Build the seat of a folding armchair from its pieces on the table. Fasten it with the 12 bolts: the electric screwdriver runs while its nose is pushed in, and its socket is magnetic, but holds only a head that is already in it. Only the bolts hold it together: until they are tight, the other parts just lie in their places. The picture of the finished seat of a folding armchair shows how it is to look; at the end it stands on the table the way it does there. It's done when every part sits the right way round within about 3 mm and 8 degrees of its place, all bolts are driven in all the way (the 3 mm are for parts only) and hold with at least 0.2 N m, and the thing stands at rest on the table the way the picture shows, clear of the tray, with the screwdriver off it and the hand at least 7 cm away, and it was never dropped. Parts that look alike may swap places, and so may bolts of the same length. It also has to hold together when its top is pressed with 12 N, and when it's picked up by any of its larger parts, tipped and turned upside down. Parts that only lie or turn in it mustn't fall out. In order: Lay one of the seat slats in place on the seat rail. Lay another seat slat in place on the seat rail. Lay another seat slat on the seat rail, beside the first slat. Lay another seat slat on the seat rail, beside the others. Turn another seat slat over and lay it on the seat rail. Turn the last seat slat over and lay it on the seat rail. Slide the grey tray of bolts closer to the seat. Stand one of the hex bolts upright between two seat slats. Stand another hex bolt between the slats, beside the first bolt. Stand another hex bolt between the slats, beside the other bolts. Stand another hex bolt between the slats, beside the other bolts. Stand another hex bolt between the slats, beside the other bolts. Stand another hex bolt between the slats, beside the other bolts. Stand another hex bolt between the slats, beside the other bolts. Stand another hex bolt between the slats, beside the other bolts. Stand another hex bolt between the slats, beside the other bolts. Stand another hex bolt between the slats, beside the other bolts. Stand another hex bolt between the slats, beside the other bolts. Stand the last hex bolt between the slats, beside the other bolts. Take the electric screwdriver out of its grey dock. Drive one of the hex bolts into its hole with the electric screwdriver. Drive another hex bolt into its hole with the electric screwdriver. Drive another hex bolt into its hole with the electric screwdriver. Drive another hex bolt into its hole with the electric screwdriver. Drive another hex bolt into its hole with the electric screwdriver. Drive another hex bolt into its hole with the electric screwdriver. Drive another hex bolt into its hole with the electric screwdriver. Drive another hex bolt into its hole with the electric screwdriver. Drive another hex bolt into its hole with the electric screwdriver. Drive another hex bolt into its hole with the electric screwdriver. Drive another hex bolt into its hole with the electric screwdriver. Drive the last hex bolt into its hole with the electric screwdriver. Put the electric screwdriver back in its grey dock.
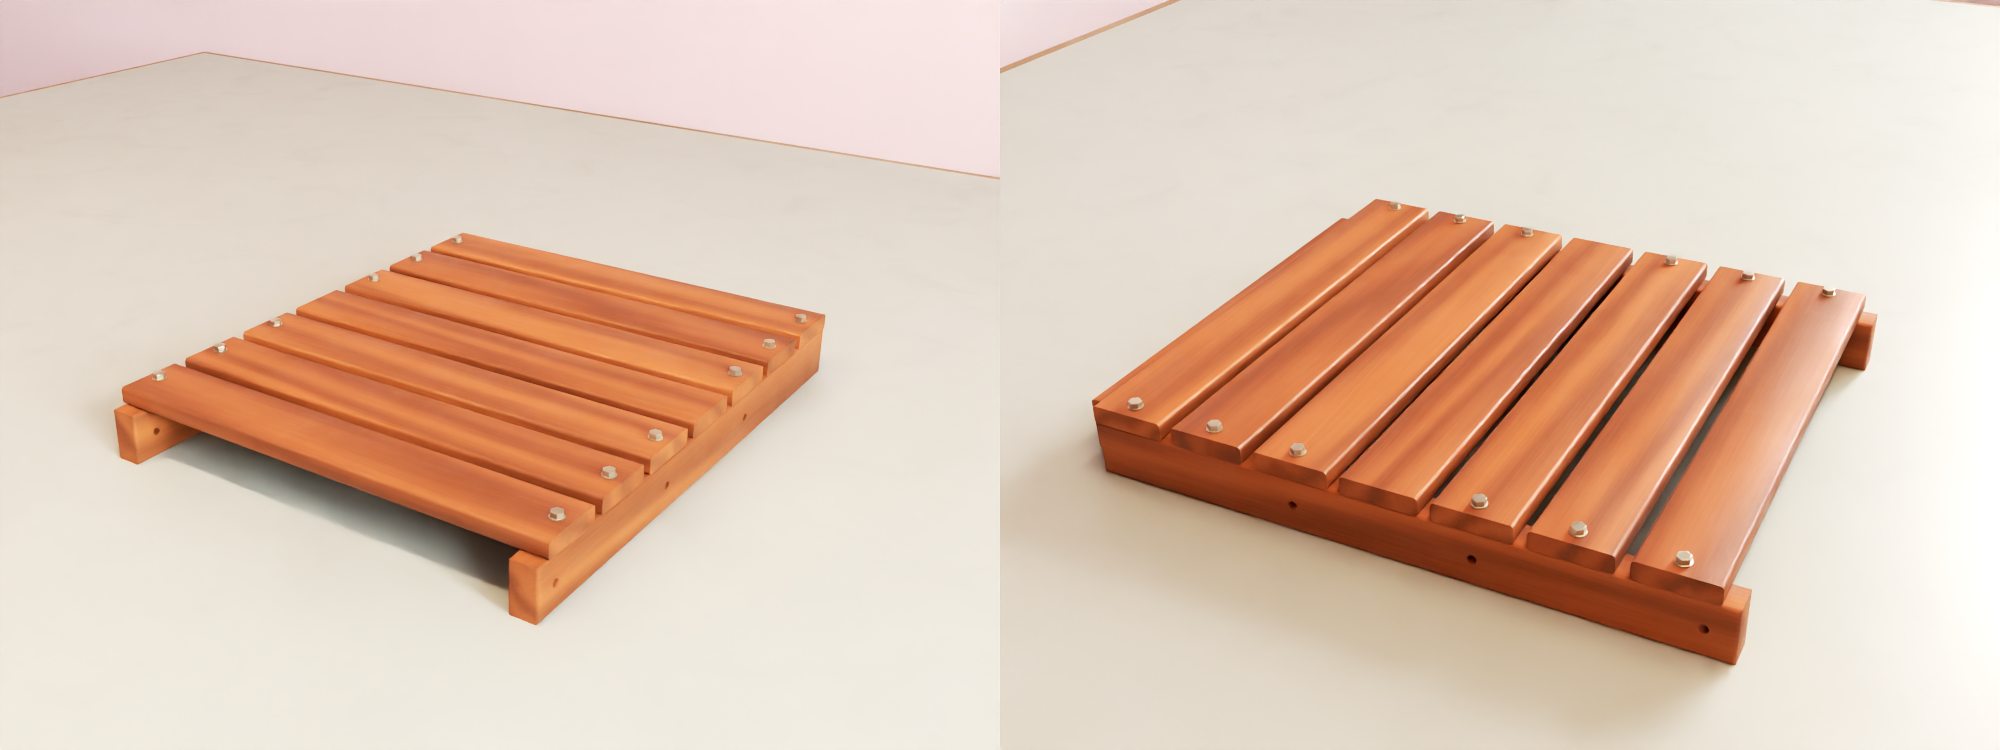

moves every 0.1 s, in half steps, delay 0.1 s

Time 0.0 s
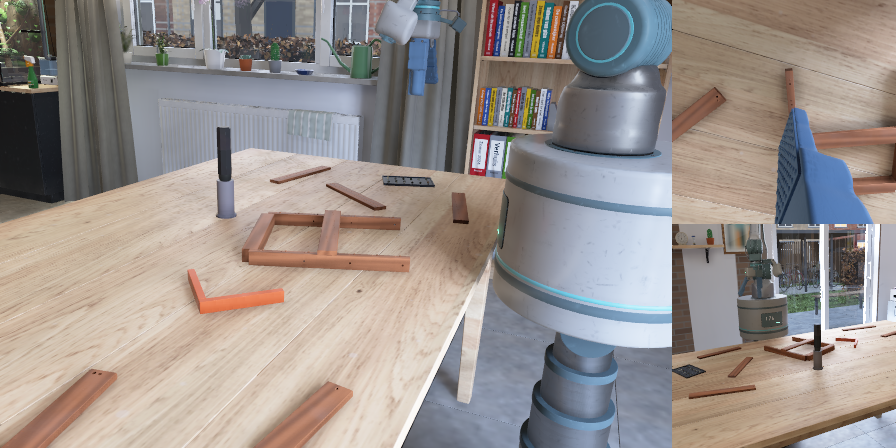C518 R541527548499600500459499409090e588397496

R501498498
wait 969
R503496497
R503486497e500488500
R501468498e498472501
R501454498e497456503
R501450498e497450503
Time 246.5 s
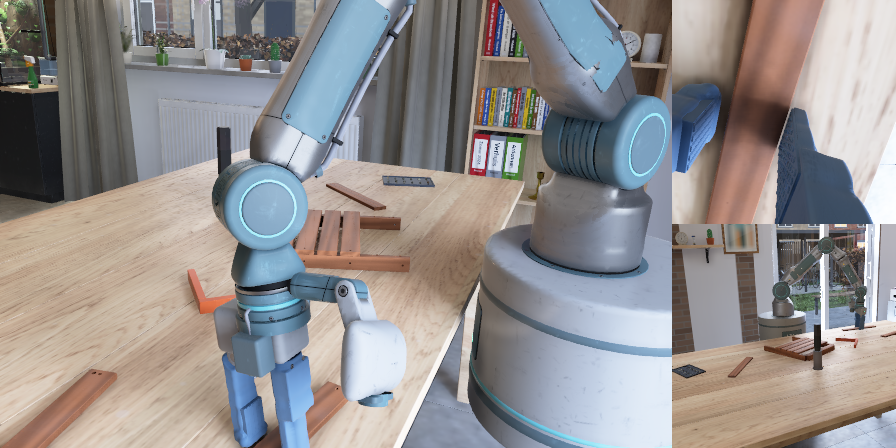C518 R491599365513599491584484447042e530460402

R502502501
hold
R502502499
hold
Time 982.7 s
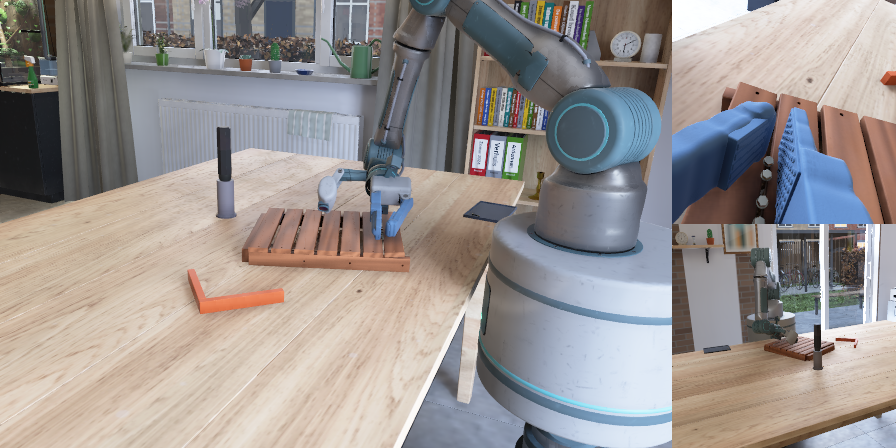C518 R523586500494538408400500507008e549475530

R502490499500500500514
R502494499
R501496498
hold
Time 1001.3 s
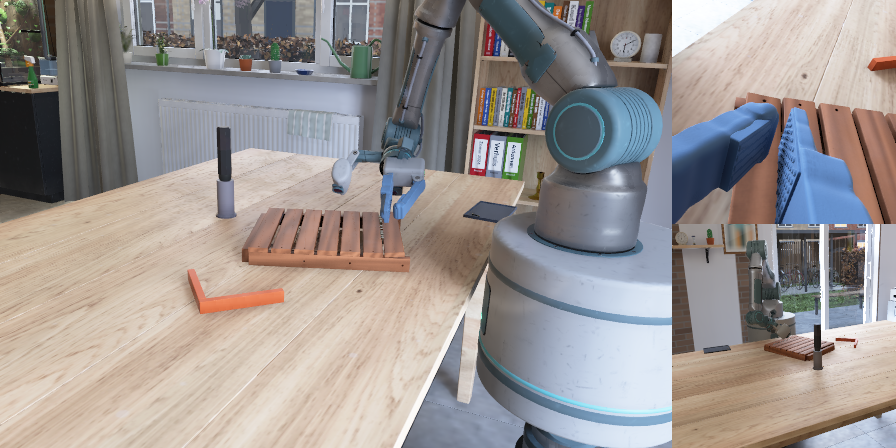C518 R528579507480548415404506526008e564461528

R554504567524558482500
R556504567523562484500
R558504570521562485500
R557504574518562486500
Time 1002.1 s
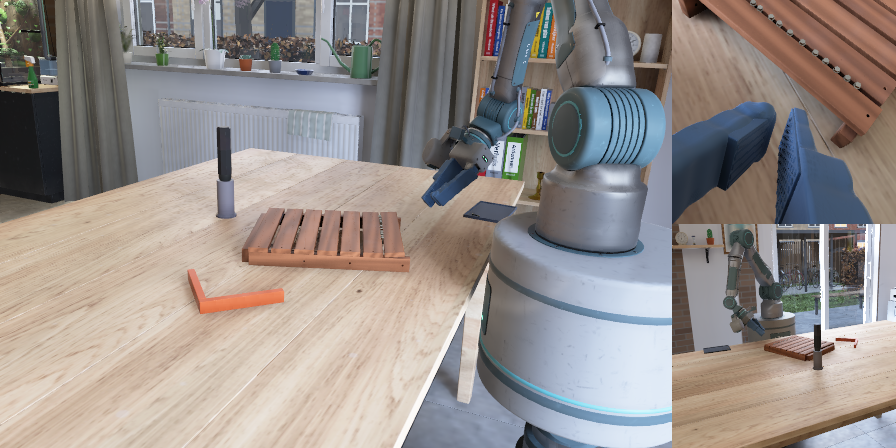C518 R553581539436572473465505594008e598447521

R564502576511566507500
R563502573508566510500
R561500573506564514500
R562498577507564519500
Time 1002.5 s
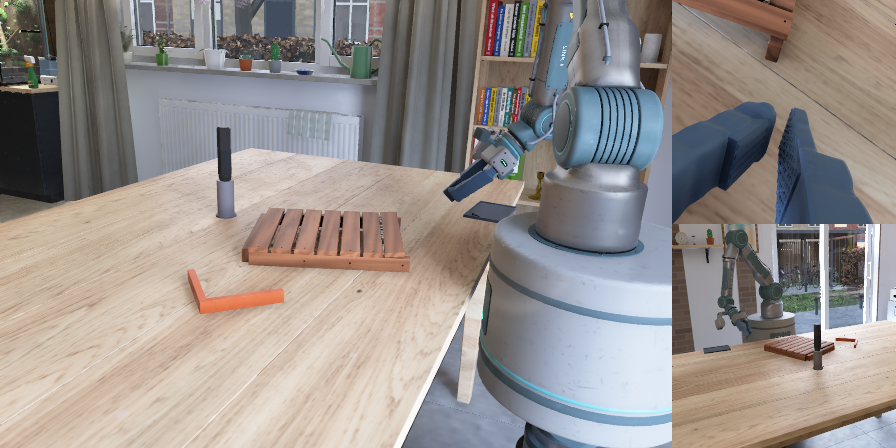C518 R567582555428568511514499599008e611448522

R558502570507556519500
R550510559507548519500
R536520543506536514500
R525528530506524510500
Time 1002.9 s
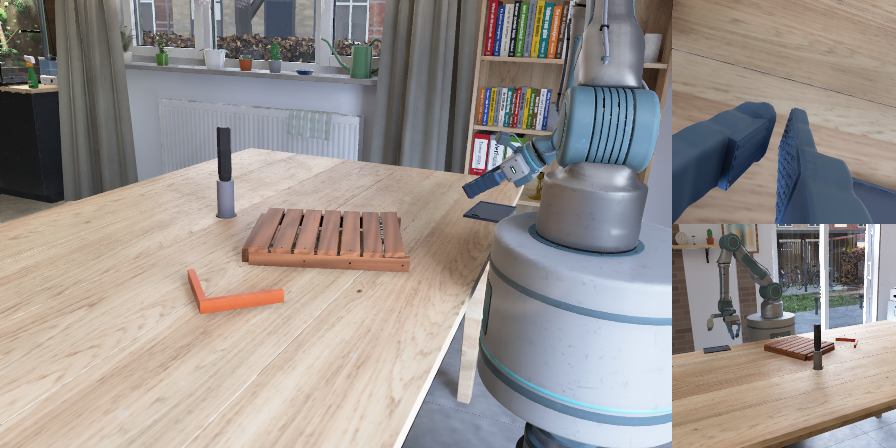C518 R579584569430557542551500586008e621455528

R512530516505512505500
R505532505501504502500
R500528500
R499518498
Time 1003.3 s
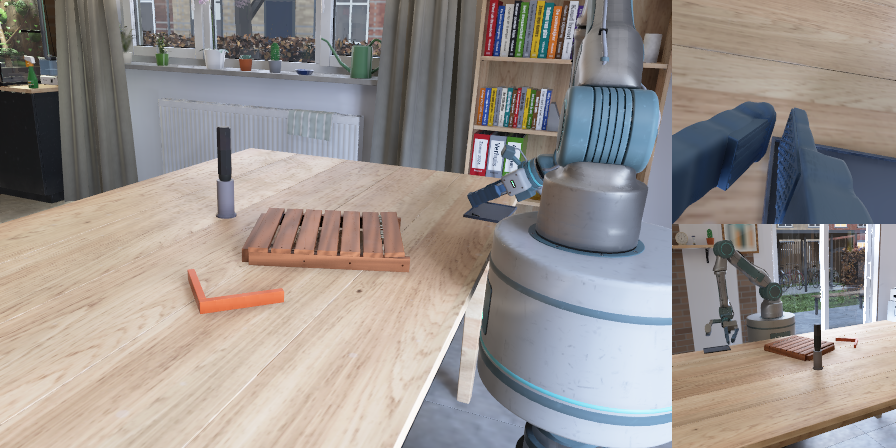C518 R581592572431554548557500582008e624463535

R499506498
hold
R501498498
hold
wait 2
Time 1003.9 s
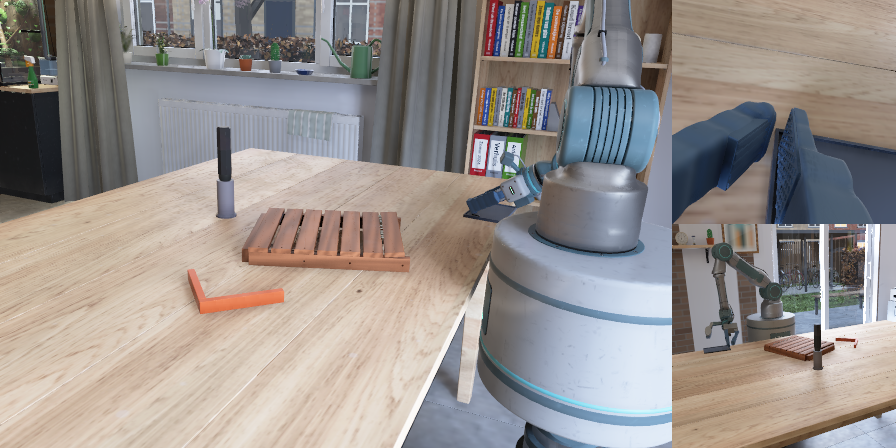C518 R581593572431554548557500582008e625464536

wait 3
R501498498
R501502498
R501504498
R502506499
R502506501
R503506503
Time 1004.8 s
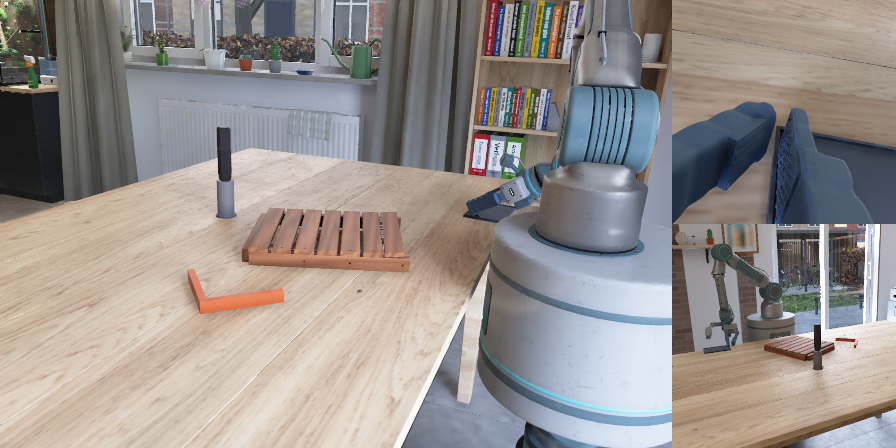C518 R582595572431554548557500582008e625466537

R503504505
R504504507
R507500506
R507498504
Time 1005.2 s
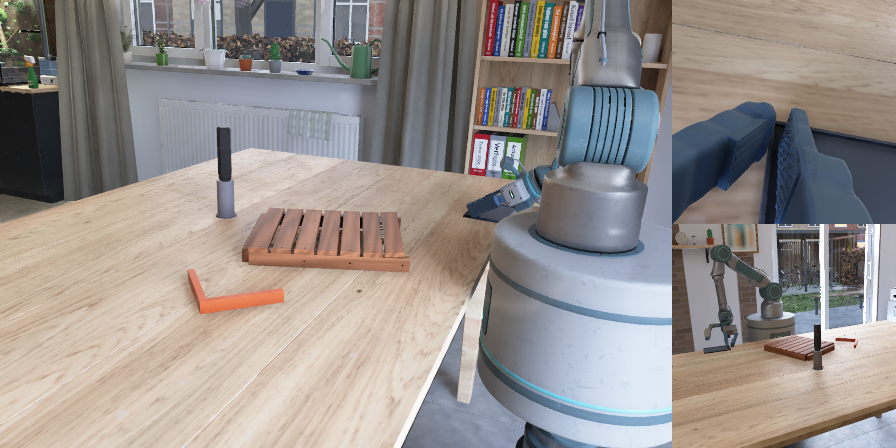C518 R582596573431554548557500582008e626467538

R505498504
hold
R501496502502502501500
R500490500
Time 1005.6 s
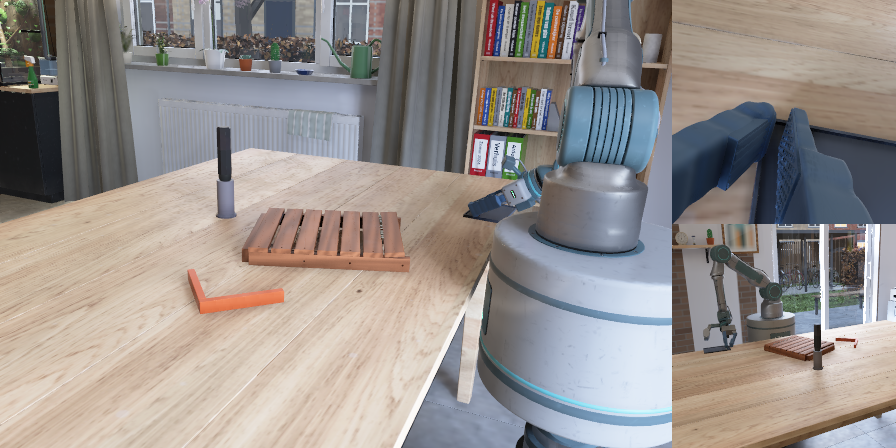C518 R583596574431554548557500582008e626467538

R500486500505504505504
R500486508515514523500
R502490517523524537500
R506492522526526542500
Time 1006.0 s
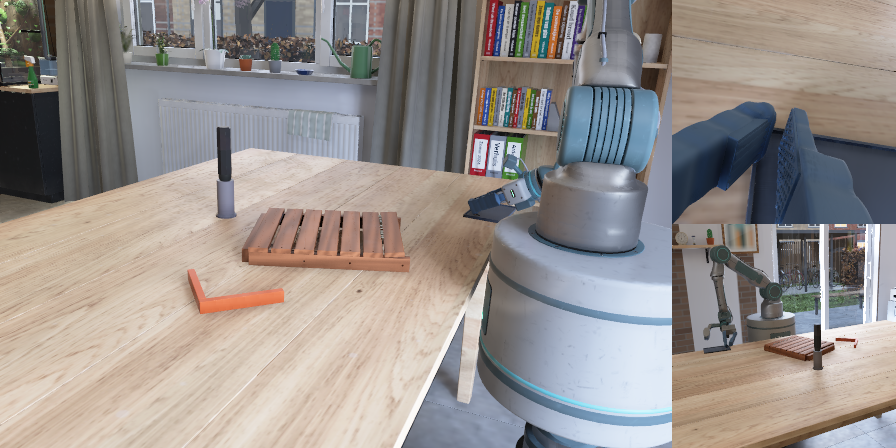C518 R583594576430543557563501577012e630475542

R507492519525522538500
R506494510516514523500
hold
hold
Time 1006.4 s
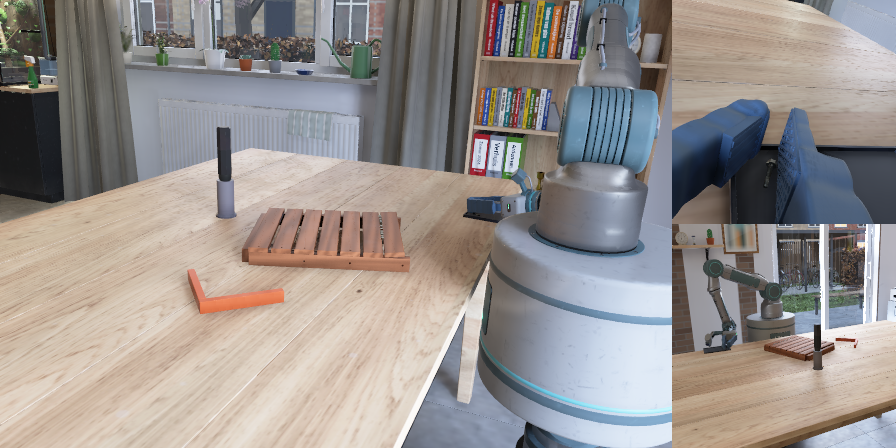C518 R584593580432519570572505569012e634488548

hold
hold
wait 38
R501498498500498500500
R499496498
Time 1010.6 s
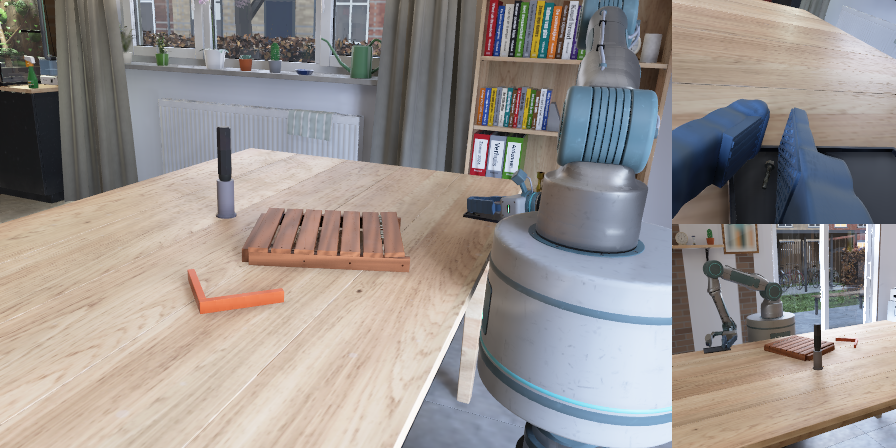C518 R584593580432519570572505569012e634488548

R498496499500498500500
R498496499500496500500
hold
R500498500502498501500
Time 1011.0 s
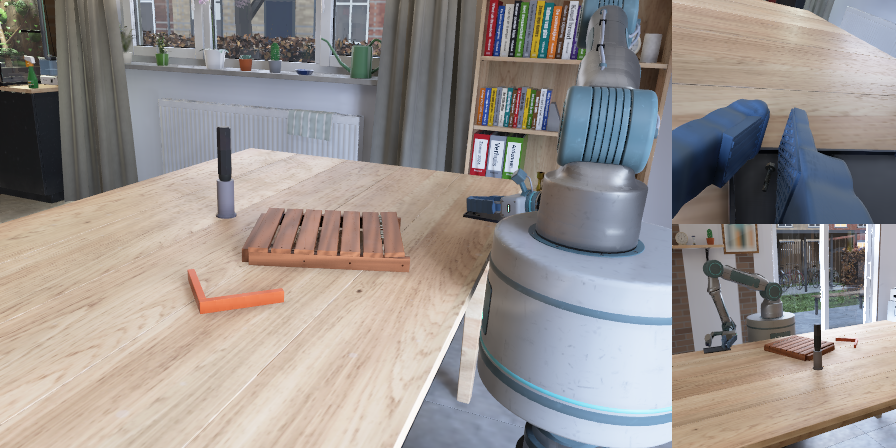C518 R584593580430519569571505571012e634487548

R498498499502498501500
R500498500500498500500
R501496498
hold
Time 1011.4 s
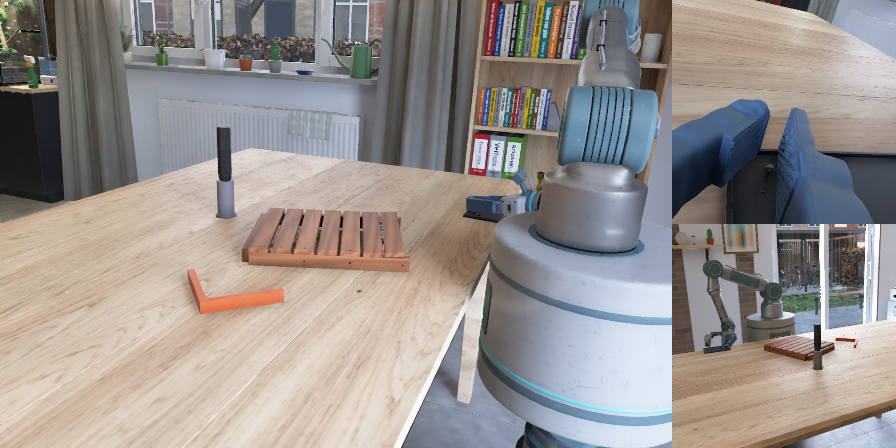C518 R583593580429519568570505572012e634487548

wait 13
R501498498
hold
hold
hold
hold
hold
R501498498500500500497
R501498498500500500507
R501500498
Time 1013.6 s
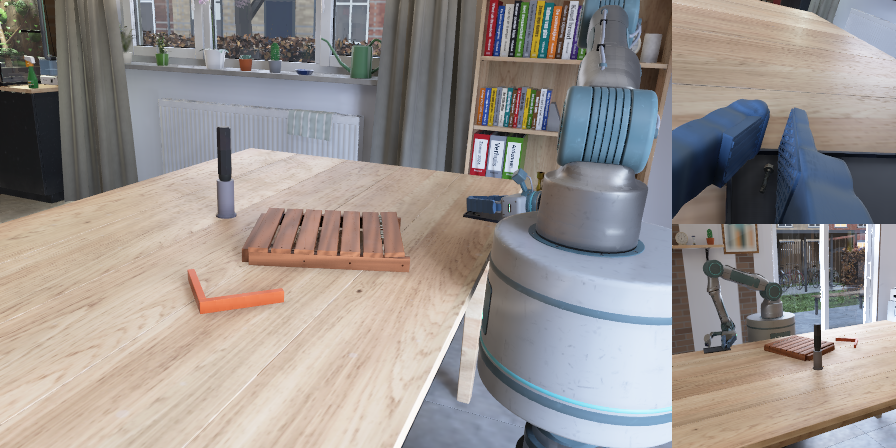C518 R583593580429519568570505572007e634487548

R502502499
R502504499
R502504499
R501506498
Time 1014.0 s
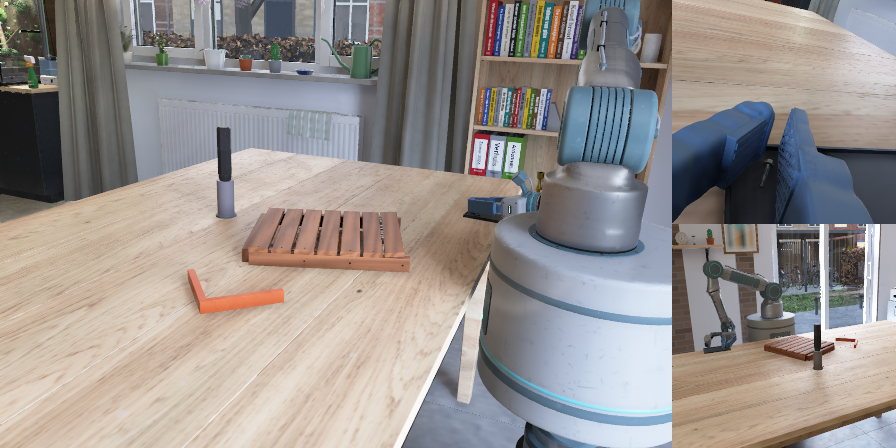C518 R584594580429519568570505572009e635489548

R501506498
R501506498
R501506498
R501498498
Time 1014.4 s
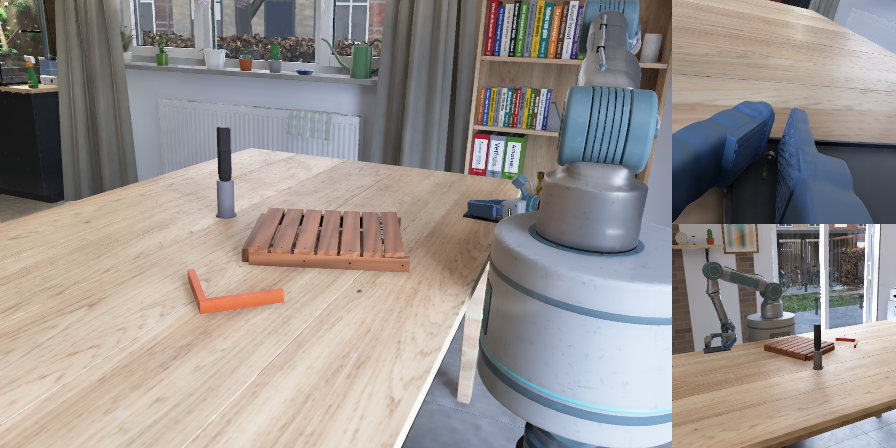C518 R584596580429518568570505572009e635491549

hold
hold
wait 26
R501502498
R499504498
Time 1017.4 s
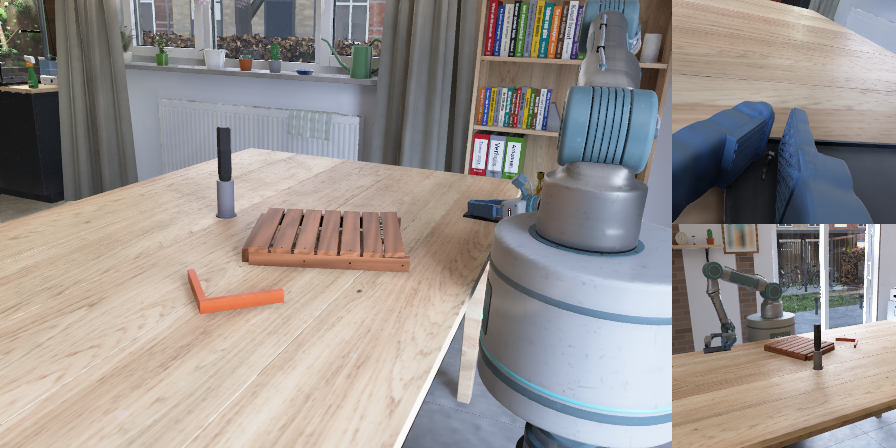C518 R584596580429519568570505572009e635490549

R501498498
hold
hold
hold
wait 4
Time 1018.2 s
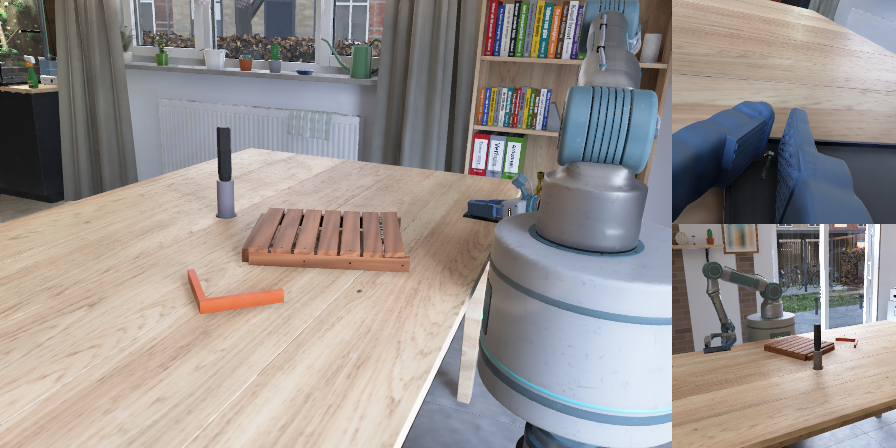C518 R584596580429519568570505572009e635490549

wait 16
R501498498500500500503
R501500498499500502503
R499502498499500502503
R499502498500500500496
hold
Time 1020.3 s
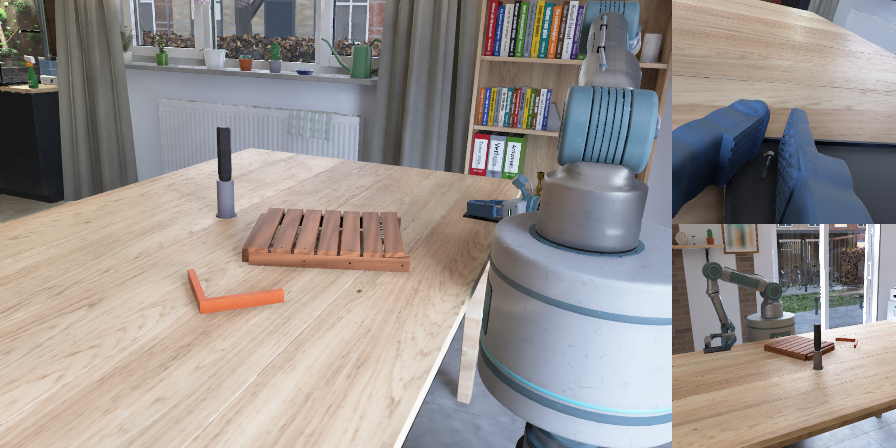C518 R584596580429518568570506572005e635491549

hold
hold
R499502498498500499497
hold
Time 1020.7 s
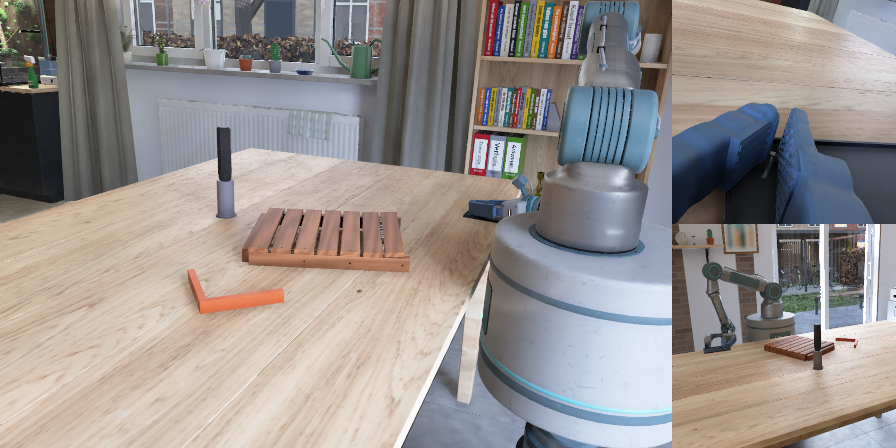C518 R584596580429518568570506571005e635491549

hold
hold
hold
hold
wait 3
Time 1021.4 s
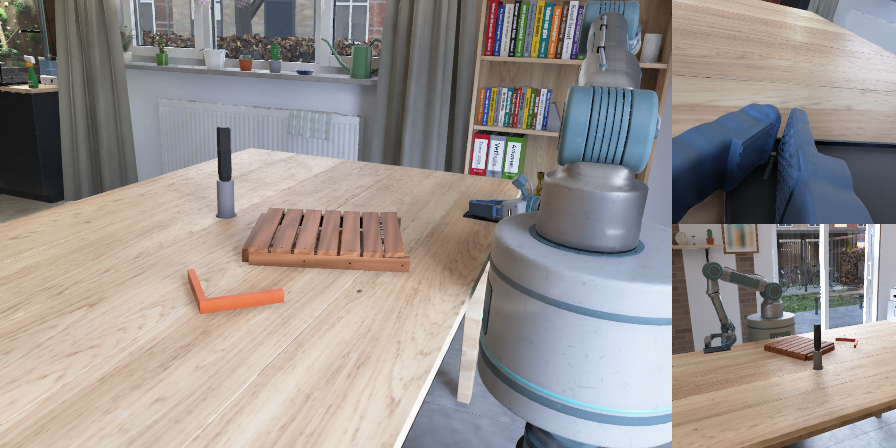C518 R584596580429518568570506571005e635491549

hold
R499500498
R499498498
R499496498
R499492498
R501488498
R501486498
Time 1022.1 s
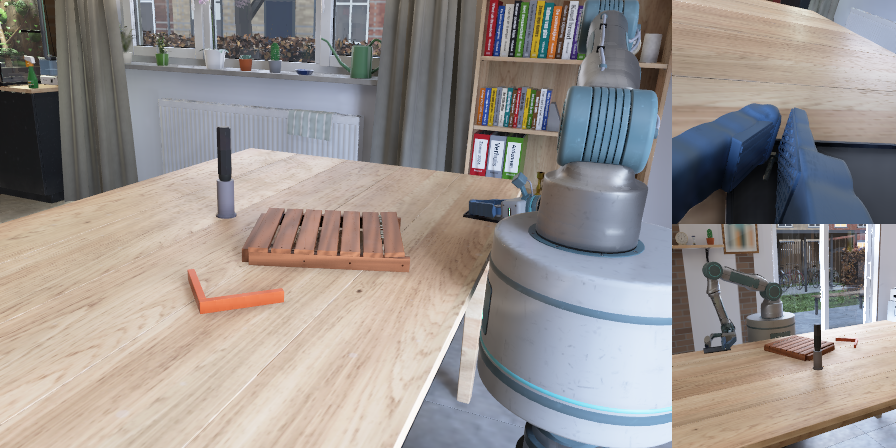C518 R584595580429519568570506571005e635489549

R501486498
hold
hold
hold
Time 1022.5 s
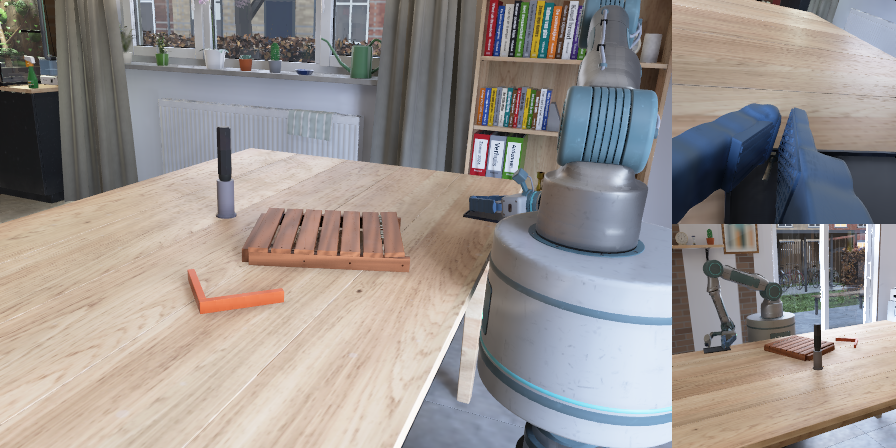C518 R584593580429519568570506571005e635488548

hold
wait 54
R501492498
R501484498
R499474498
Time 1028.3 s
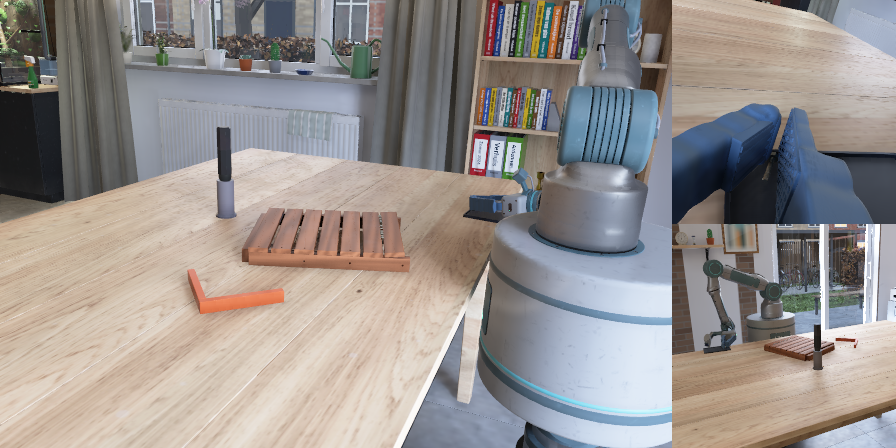C518 R584592580429519568570506571005e634486547

R497462497501498498500
R491452489502492494500
R484448477499484487500
R471456461499474481500
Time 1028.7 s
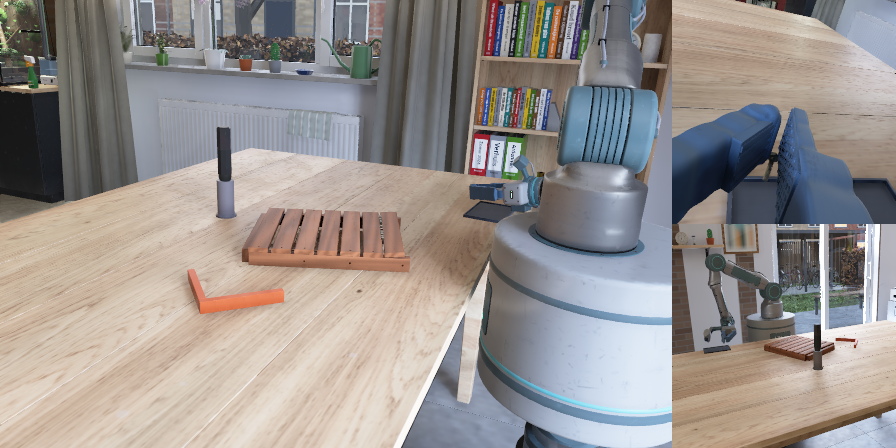C518 R582583578426522564566503575005e632474541

R459472445499464475500
R450488434498454468500
R443498426497446466500
R441502421499440466500
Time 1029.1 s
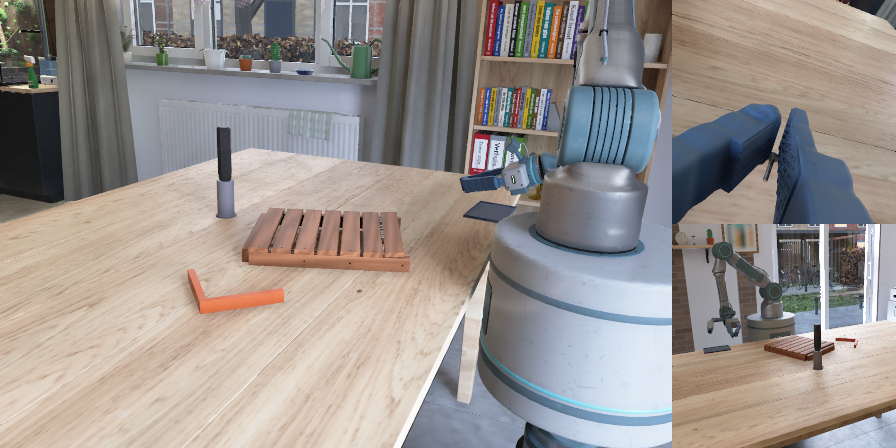C518 R571579565416540537538493592005e623459532

R442506418498436468500
R445506414499436473500
R447502415498434477500
R448500417498434479500
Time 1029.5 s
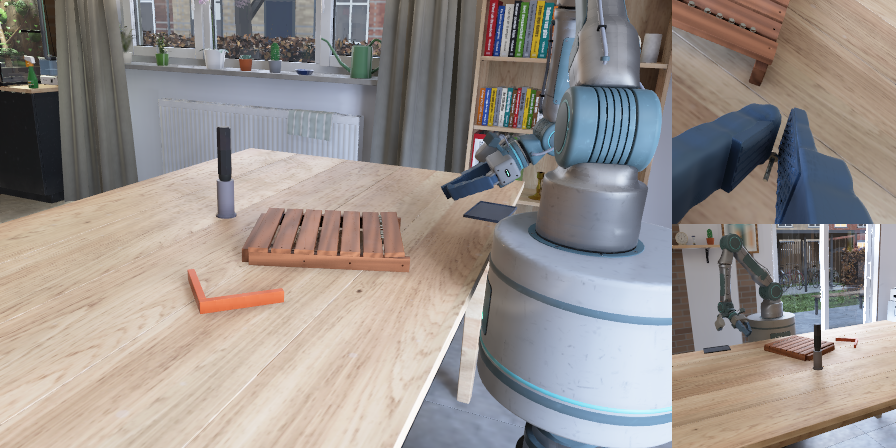C518 R559580547418558497490490599005e609451527

R449502422497436482500
R448500424495436488500
R449498422492434492500
R449498420489432495500
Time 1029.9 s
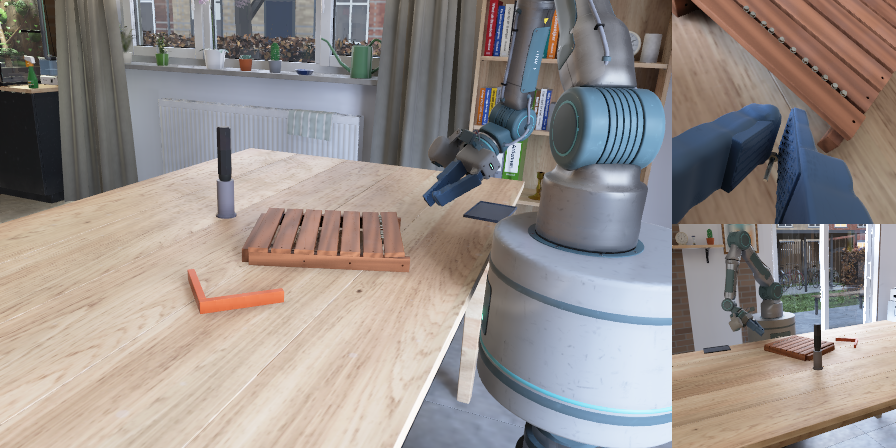C518 R547581531436565459444497583005e593450525

R453500421488432497500
R453498421485434500500
R452496418482434503500
R451496420479436507500
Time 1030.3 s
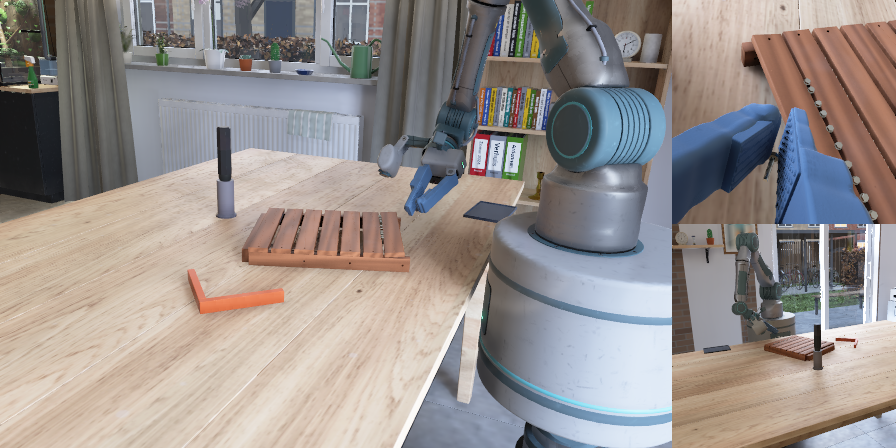C518 R536581514466559427411504544005e573456526

R453496423477438508500
R458500428475444508500
R463506440477452508500
R471512453479464507500
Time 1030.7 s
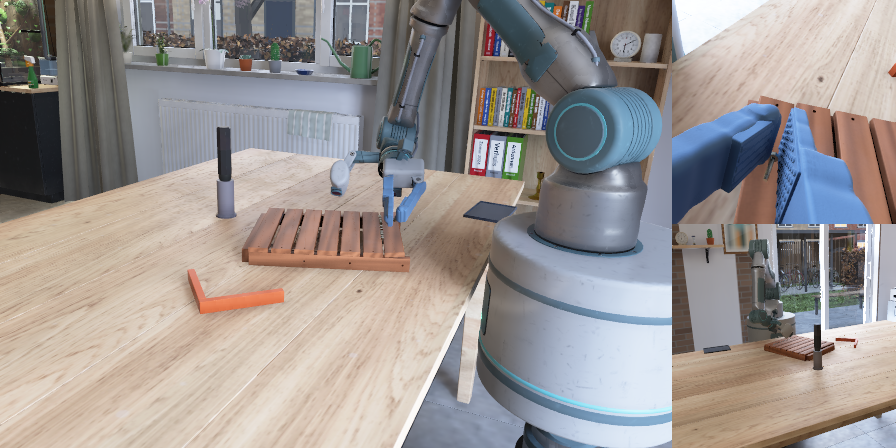C518 R526582499499544410400503502005e551467525

R482514466486476505500
R491514479491486504500
R497510489
R499508496
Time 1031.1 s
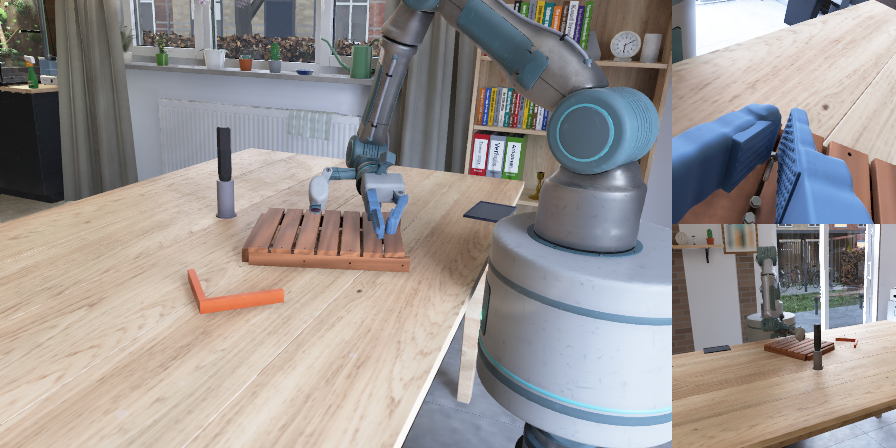C518 R523585494511537408401500489005e543474525

hold
hold
hold
hold
R501498498
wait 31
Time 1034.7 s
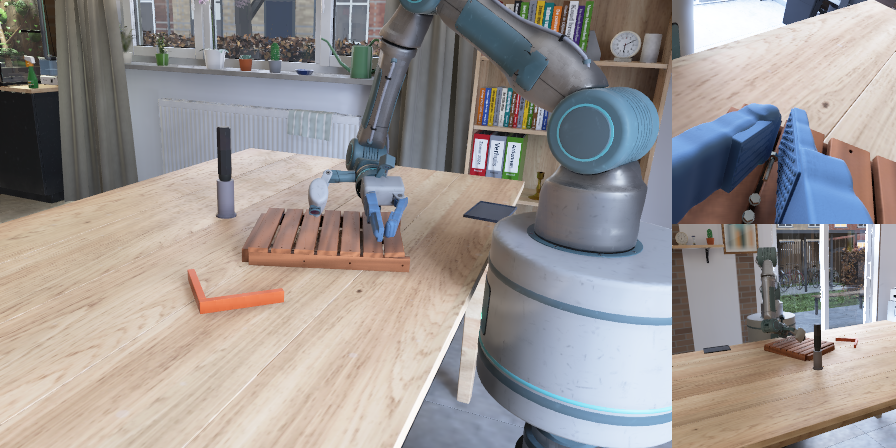C518 R523585494510537408401500489005e543475525

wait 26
R501504498
R501508498
R501508498
R501506498
hold
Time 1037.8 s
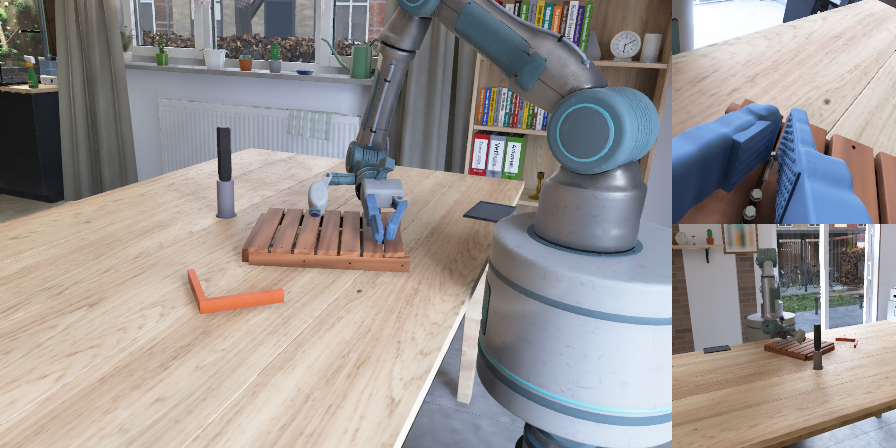C518 R523587494510537408401500489005e542476526

R501500498502500501503
hold
R501496498
R501492498
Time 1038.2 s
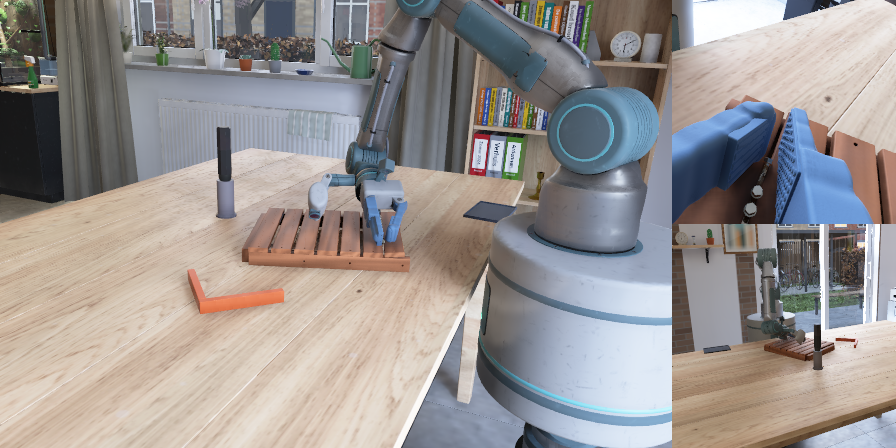C518 R523588494510538408401500489008e542476526

R501490498
R501488498
R501488498500500500514
hold
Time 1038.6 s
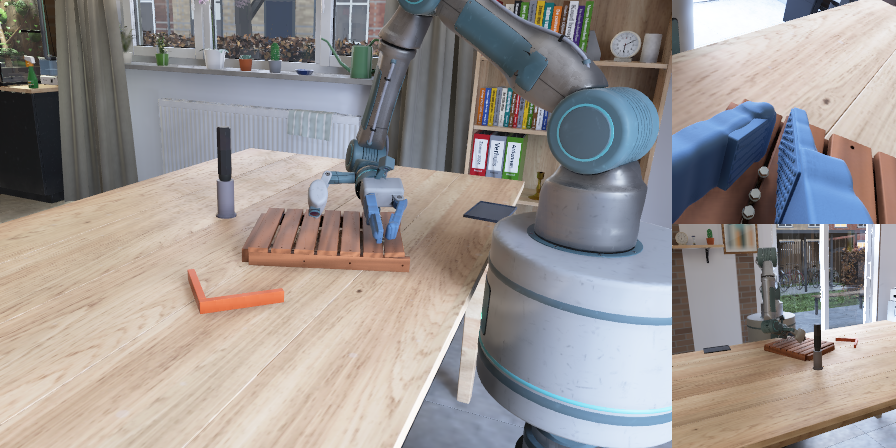C518 R523586494510538408401500489008e543474525

hold
hold
hold
hold
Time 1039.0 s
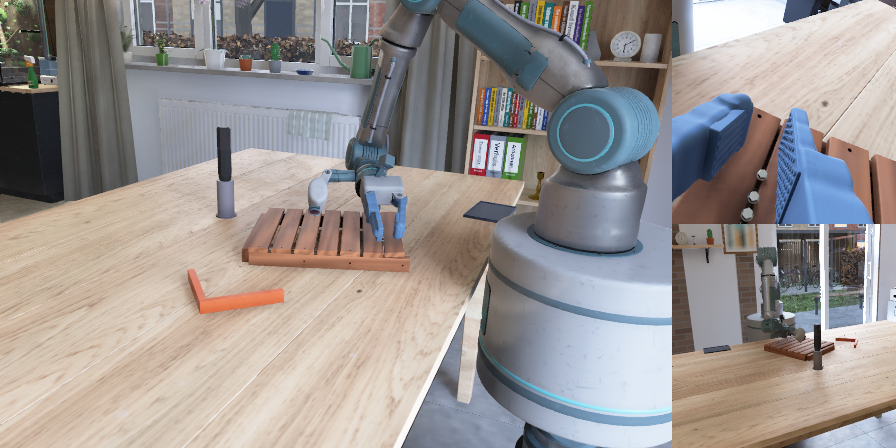C518 R523585494510538408401500489022e543474525

hold
hold
hold
hold
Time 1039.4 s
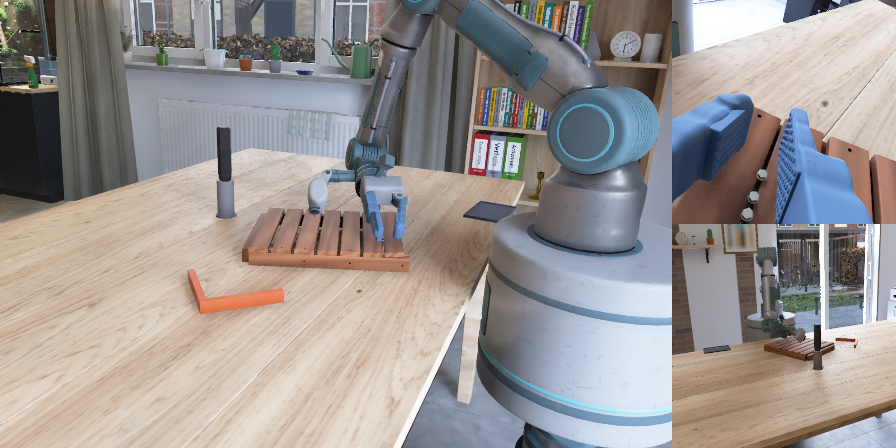C518 R523585494510538408401500489022e543474525

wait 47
R501490498
R501480498e498486501
R503468497e497472503
R501458498e497462503
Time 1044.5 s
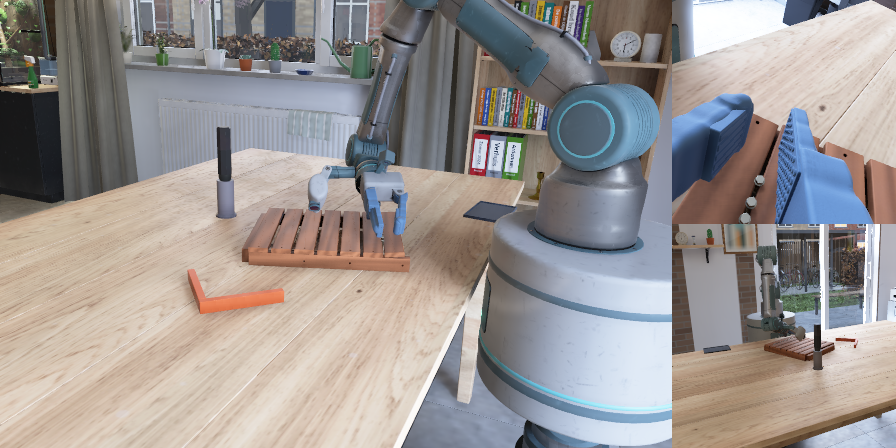C518 R523581494510538408401500489022e543470525

R501450498e498456501
R501440498e498446501
R503434497e497438503
R501430496e495434505
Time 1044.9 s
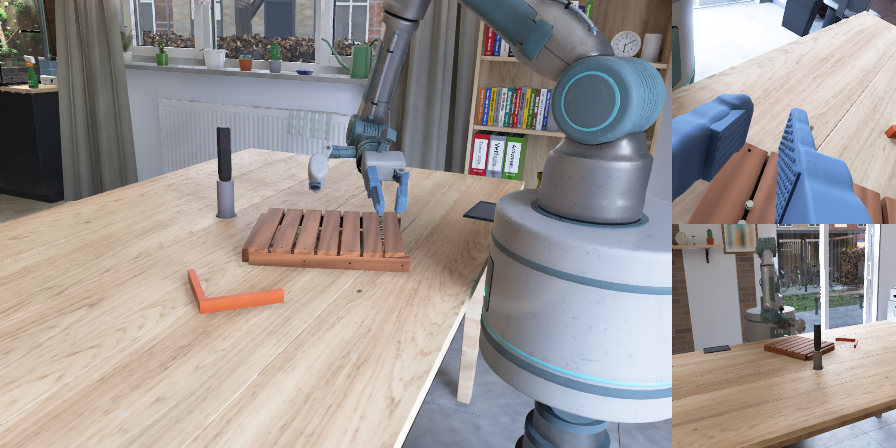C518 R523569494510538408401500489022e544459524

R501428498e491430510
R501428498e488428513
R501432498e483428518
R501438498e480432521
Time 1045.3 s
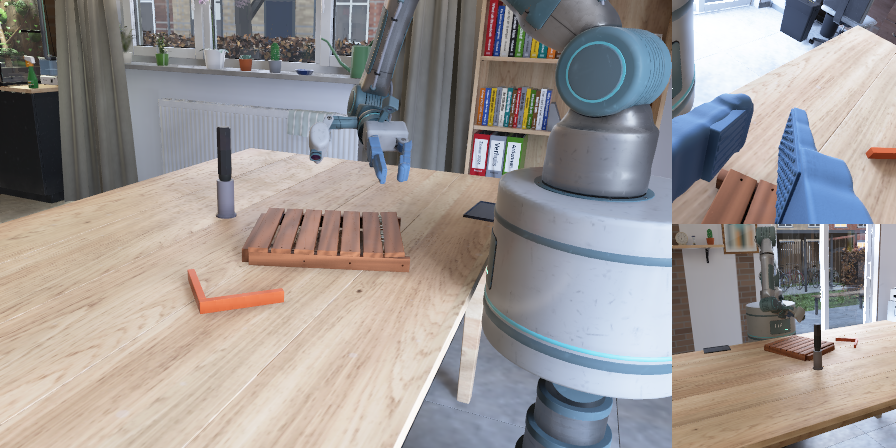C518 R523554494510538408401500489022e546445522

R501446498e477436525
R501456496e474444526
R501466496e474454526
R501478496e476468527
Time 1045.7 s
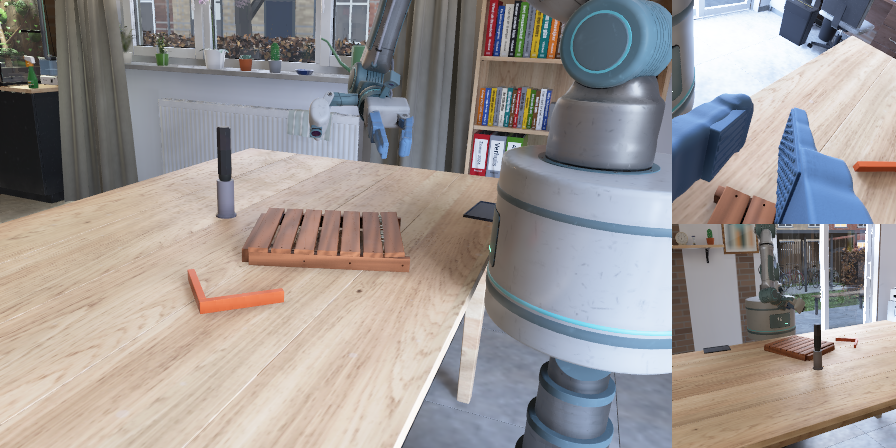C518 R523545494510538408401500489022e545436522

Re479480523
R502496499e483492518
hold
hold
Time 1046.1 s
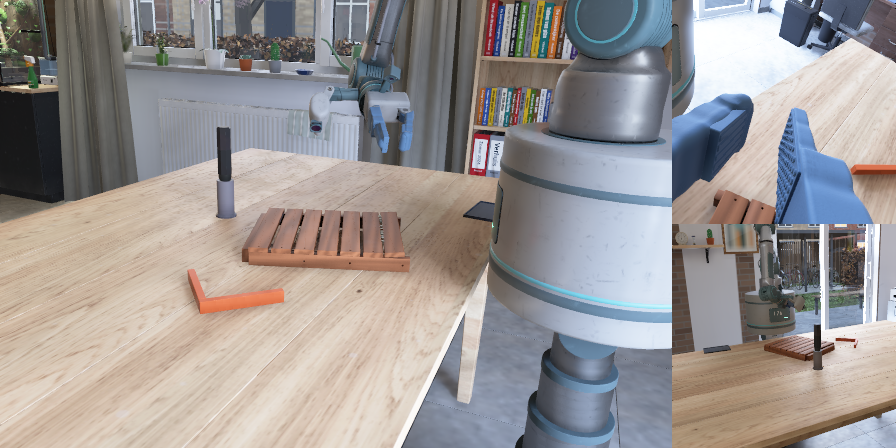C518 R523544494510538408401500489022e543433525

hold
hold
hold
hold
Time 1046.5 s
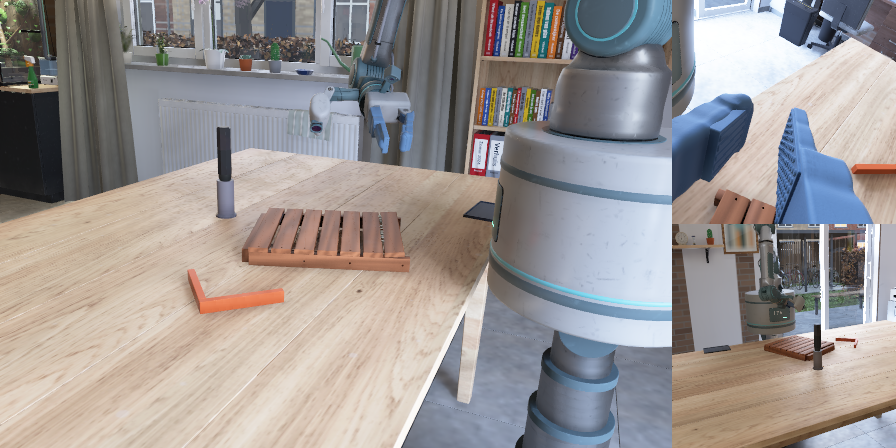C518 R523544494510538408401500489022e543433525

hold
B500498500
B500490500
B500476500
B500462500
B500451500
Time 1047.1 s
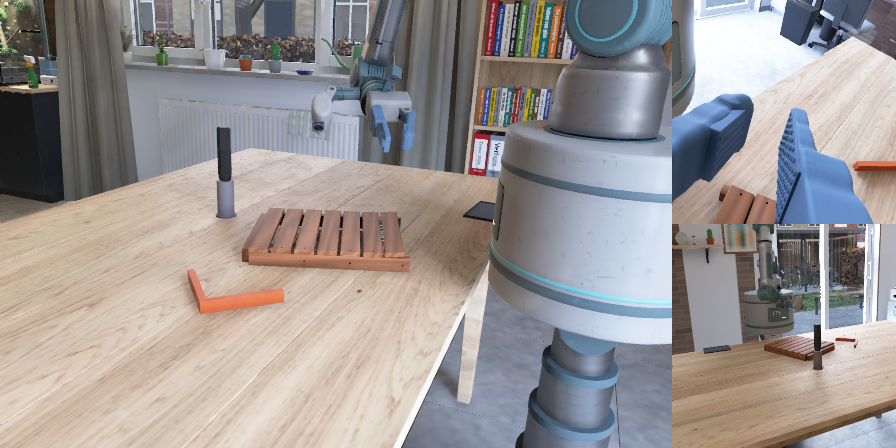C518 R526544500510538408401500489022e547433534

B500444500
B500442499
B500444499
B500451500
